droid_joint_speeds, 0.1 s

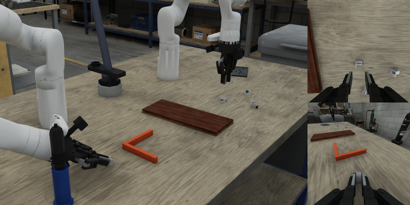R joints -70 63 -20 109 -40 55 157, 406 -435 38, 36 80 -48, 91 -41 0, 12. L joints 1 27 -19 117 14 38 151, 415 231 106, 0 0 -100, 0 100 0, 30. Camera 1074 -1027 571, -58 72 -38, 77 63 1

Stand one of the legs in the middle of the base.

[-0.04, 0.02, -0.08, 0.00, 0.07, -0.04, -0.07, 1.00, 0.00, 0.00, 0.00, 0.00, 0.00, 0.00, 0.00, 0.66]
